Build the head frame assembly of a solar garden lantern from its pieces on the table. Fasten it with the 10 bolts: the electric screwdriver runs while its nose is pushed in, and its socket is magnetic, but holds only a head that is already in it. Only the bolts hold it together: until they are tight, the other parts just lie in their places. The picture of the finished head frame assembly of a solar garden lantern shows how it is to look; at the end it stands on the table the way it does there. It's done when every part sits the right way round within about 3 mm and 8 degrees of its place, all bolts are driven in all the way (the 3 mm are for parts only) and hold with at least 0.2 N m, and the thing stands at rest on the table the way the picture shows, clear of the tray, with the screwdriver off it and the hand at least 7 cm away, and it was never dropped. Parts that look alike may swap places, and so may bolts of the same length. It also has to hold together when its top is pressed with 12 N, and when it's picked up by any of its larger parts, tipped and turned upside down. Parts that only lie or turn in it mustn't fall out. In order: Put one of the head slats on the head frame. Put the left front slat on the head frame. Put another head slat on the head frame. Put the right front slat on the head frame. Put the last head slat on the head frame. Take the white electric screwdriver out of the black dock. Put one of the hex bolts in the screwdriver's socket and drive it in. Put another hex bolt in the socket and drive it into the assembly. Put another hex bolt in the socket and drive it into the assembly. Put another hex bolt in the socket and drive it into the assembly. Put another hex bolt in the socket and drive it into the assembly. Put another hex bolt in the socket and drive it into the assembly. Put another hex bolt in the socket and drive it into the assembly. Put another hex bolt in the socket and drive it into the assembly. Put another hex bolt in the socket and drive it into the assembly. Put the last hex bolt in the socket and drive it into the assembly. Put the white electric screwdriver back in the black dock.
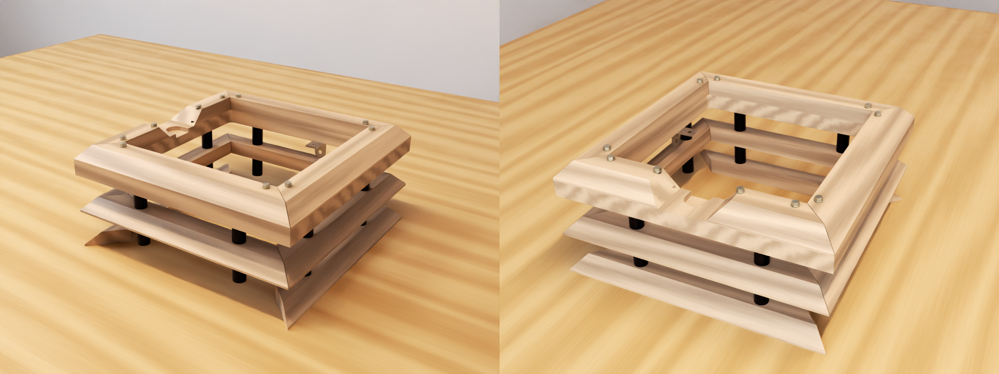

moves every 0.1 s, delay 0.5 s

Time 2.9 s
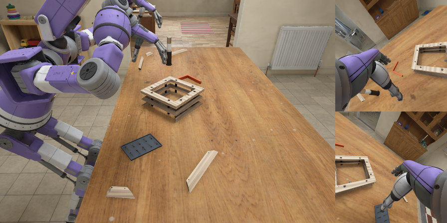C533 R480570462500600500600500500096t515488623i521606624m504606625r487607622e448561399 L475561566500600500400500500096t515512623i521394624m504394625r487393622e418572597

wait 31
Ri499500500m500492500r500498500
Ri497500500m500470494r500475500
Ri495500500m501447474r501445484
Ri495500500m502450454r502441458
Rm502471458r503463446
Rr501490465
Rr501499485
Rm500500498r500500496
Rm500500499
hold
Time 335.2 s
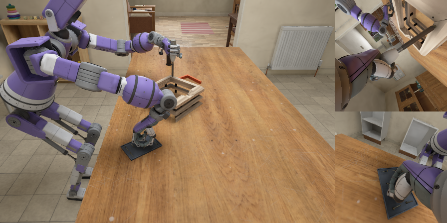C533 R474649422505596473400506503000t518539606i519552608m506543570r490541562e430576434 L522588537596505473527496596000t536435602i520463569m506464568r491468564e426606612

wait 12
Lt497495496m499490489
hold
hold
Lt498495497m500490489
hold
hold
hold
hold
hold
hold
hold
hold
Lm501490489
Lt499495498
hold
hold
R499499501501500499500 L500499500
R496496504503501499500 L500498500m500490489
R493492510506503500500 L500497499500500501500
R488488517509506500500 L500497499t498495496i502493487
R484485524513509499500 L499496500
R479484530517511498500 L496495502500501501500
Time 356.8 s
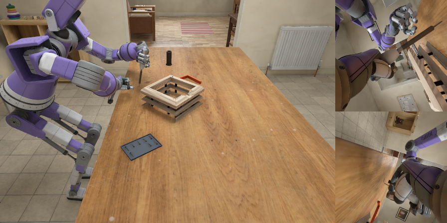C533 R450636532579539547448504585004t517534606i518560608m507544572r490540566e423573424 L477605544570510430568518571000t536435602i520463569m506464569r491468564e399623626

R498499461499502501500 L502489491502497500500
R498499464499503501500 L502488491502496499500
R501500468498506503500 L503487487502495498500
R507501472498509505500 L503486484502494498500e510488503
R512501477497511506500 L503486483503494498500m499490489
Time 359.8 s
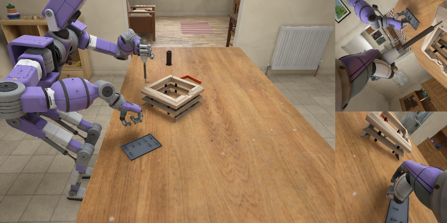C533 R464640442498600495592504538004t517534606i518560608m507544574r490540566e378578400 L486580511595506469532496595000t536435602i520463569m506464568r491468564e426611607

R509505485507512500500
R505503491504507500500 Lm500490489
R501502496502503500500 Lr499489487
hold
hold
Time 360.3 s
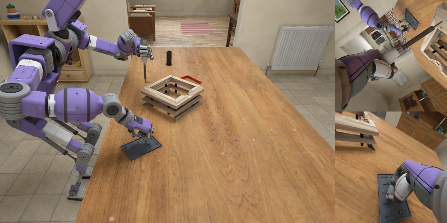C533 R473644428495598520600505502004t517534606i518560608m507544574r490540566e381579400 L486580511595506469532496595000t536435601i520463569m505464569r490468564e425611607

hold
Lm501490489
Lt498496498
Lr500489487
hold
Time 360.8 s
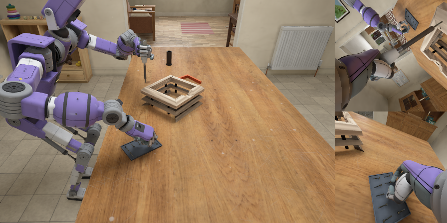C533 R475645425497596527600505493004t517534606i518560608m507544574r490540566e381579401 L486580511595506469532496595000t536435601i520463569m505464569r491468564e425611607

hold
Li502493488
hold
Lr499489487
Lm500490489
Lt498495497
hold
hold
hold
Lr498489487
Li501493488m499490489
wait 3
Lt499495497
hold
L502500499r499489487
L504501497m501491489
L507502494
L509502492
L509502492
L508502493
L505502495
L503502497
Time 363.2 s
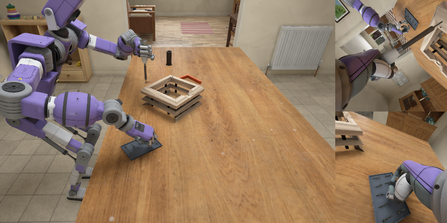C533 R475645425497596526600505493004t517534606i518560608m507544574r490540566e381579401 L487581510595506469532496595000t536435602i520463569m505464568r491468564e426611606

L501502499
L500502499
L500502499r500489487
L500503500
L500503500m500490489
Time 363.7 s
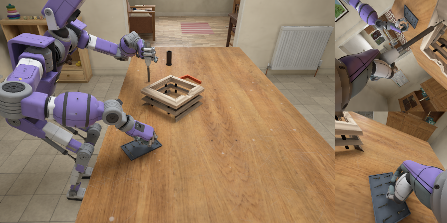C533 R475645425497596526600505493004t517534606i518560608m507544574r490540566e381579401 L491582506595506469532496595000t536435602i520463569m506464568r491468564e427611603

hold
Lr499489487
L500502500t498494497
hold
Li502493488
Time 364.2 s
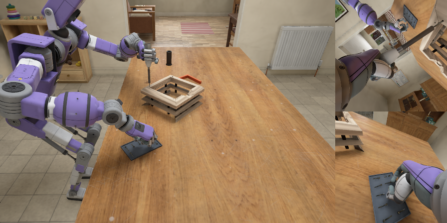C533 R475645425497596526600505493004t517534606i518560608m507544574r490540566e381579401 L491583506595506469532496595000t536435602i520463569m506464568r491468564e427612603

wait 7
Lm499490489
Lr498489487
hold
L500499500
L500498501
Lm500490489
L499498500t498495496
L499500500m501490489
L500501500r499489488
L500502500
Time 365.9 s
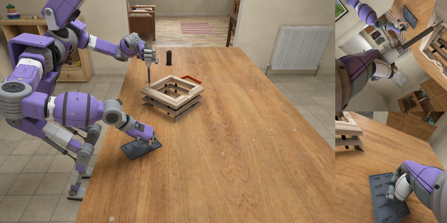C533 R475645425497596526600505493004t517534606i518560608m507544574r490540566e381579401 L491584506595507469532496595000t536435602i520463569m505464568r490468564e427611603

hold
hold
hold
Lr499489487
hold
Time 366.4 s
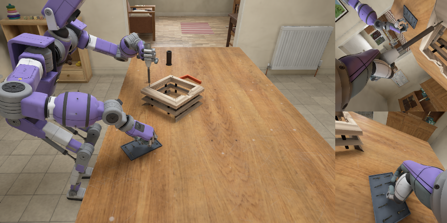C533 R475645425497596526600505493004t517534606i518560608m507544574r490540566e381579401 L491584506595506469532496595000t536434601i520463569m506464568r491468564e427612603

hold
Lt498495498
Li501493488
hold
hold
Lm500490489
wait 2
Lr500489487
L500500500
Lt498495496
L500502500
L500504500m499490489
L500505500r499489487
L500505500
L500504500
L500503500
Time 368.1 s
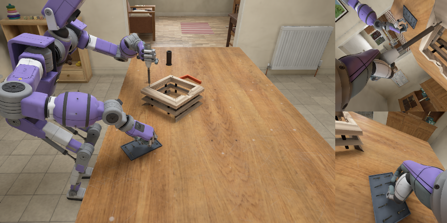C533 R475645425497596526600505493004t517534606i518560608m507544574r490540566e381579401 L491584506595506469532496595000t535434602i520463569m506464568r491468564e427612603

L500503500m500490489
L501502500
L502502500t498496498
L501504499
L501505499r498489487
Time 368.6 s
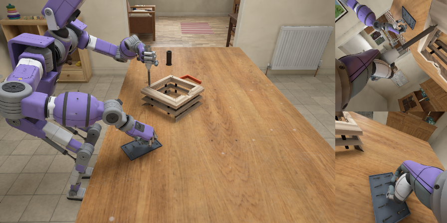C533 R475645425497596526600505493004t517534606i518560608m507544574r490540566e381579401 L491587506595506469532496595000t535434601i520463569m505464568r491468564e426613603

L501506499m501490489
hold
L501505500
hold
hold
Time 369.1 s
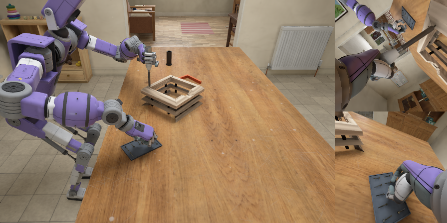C533 R475645425497596526600505493004t517534606i518560608m507544574r490540566e381579401 L491588506595507469532496595000t535435602i520463569m505464568r491468564e426613603

Lr499489487
hold
hold
hold
Li502492489r500489487
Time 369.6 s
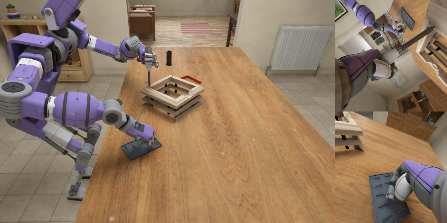C533 R475645425497596526600505493004t517534606i518560608m507544574r490540566e381579401 L492588506595507469532496595000t535435602i520463569m506464568r490468564e426613603

hold
Lm500490489
hold
hold
hold
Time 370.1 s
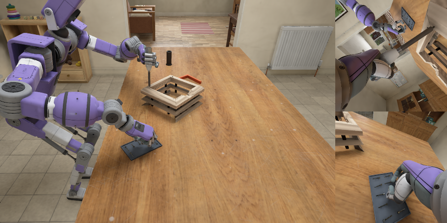C533 R475645425497596526600505493004t517534606i518560608m507544574r490540566e381579401 L492588506595508469532496595000t535435602i520463569m506464568r491468564e426613603

Lt499496498
L500504500
Li502493488r499489487
hold
hold
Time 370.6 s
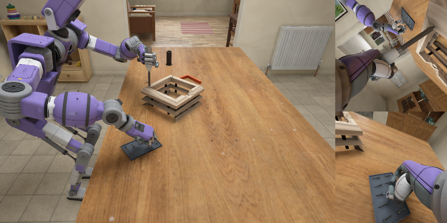C533 R475645425497596526600505493004t517534606i518560608m507544574r490540566e381579401 L492588506595508469532496595000t535435602i520463569m506464568r491468564e426613603

L501505499t498495497
hold
L500504500
L500504500
hold
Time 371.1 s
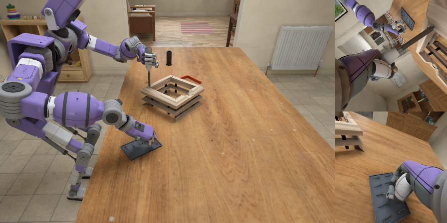C533 R475645425497596526600505493004t517534606i518560608m507544574r490540566e381579401 L492589506595507469532496595000t536435602i520463569m506464568r491468564e426614603

Li501493488
hold
Lm499490489
Lr498489487
R500502504 L501505500
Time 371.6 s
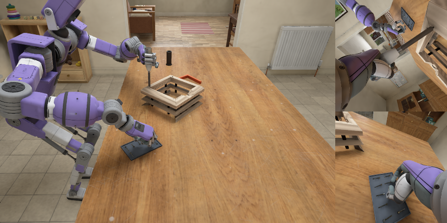C533 R475645425497596526600505493004t517534606i518560608m507544574r490540566e381579401 L492589506595507469532496595000t536435602i520463569m506464568r491468564e425614603

R499504509500501500500
R498508515500502500500
R498511518500502500500 Lm500490489
R498512516500502500500 Lm501490489r499489487
R498511509
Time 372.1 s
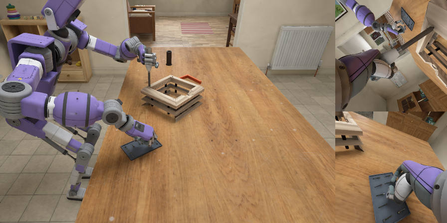C533 R475645426497596526600505493004t517534606i518560608m507544574r490540566e381579401 L492589506595507469532496595000t536435602i520463569m505464568r490468564e425614603

R499509504
R500507502 L500505499
R500505500 Lr500489487
R500504500 Li502493488
hold
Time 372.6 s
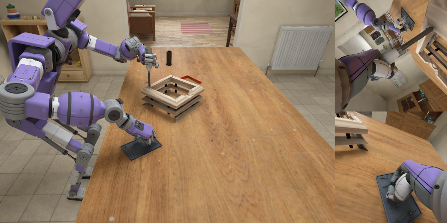C533 R474649433498596526599505490004t517534606i518560608m507544574r490540566e382580401 L492589506595508469532496595000t536435602i520463569m505464568r490468564e425614603

L501504500
hold
hold
L500505500
hold
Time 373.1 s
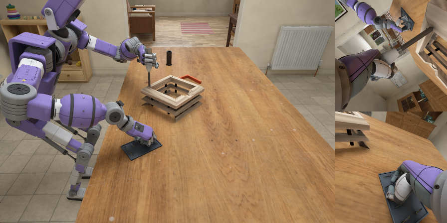C533 R474652434498596526599504490004t517534606i518560608m507544574r490540566e383581401 L491589506595507469532496595000t536435602i520463569m506464568r491468564e425614603

hold
Rt501505500i501495500
Lt498494496r499489487
hold
Ri500496500
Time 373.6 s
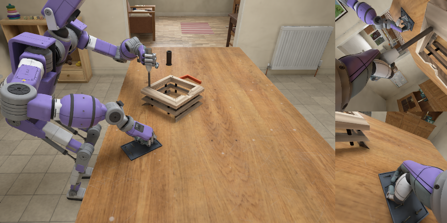C533 R474652434498596526599504490004t517534606i518560608m507544574r490540566e383581401 L491589506595507469532496595000t536435602i520463569m506464568r491468564e425614603

Rt500498499i500499499m500500499
Rt500500498i500498498m500500497r500500497
Rt500502499i500497499
Rm500500497r500500497 L501505499
R500499500m500500497r500500497
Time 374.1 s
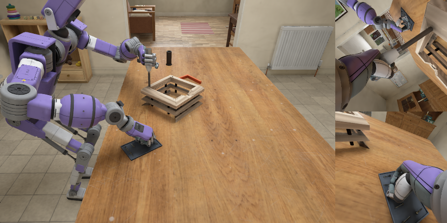C533 R474652434498596526599504490000t518538607i519556608m507544574r490540566e383581401 L491589506595507469532496595000t535435602i520463569m506464568r491468564e425614603

R500497500m500500497
R500494500t500502500i500498500m500500497r500501498
R500491499t500502499m500500497r500501498 Li501493488
R500501500
Rt500502499i500498499 Lr498489487
